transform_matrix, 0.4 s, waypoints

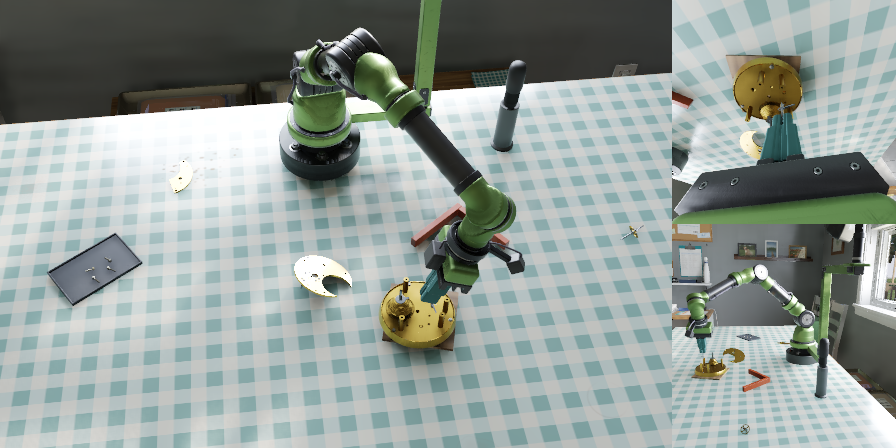R 466 140 873, -2 -33 -95, 100 -8 0, 2. Camera 1229 -98 1974, -64 7 -76, 11 99 0
matrix: 0.074 0.997 -0.024 0.466 0.942 -0.078 -0.326 0.140 -0.327 0.001 -0.945 0.873; gripper: 0.002

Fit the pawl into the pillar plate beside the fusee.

matrix: 0.075 0.997 -0.026 0.466 0.939 -0.079 -0.334 0.140 -0.335 0.001 -0.942 0.849; gripper: 0.000
